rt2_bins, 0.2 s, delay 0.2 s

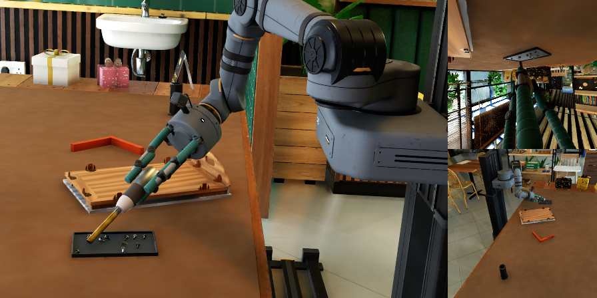R 476 -22 86, 51 72 -47, -78 17 -60, 37. Base. Camera 337 1227 528, -1 -96 -28, -100 -1 6

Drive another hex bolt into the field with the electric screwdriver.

0 131 132 127 144 152 114 216 128 128 128
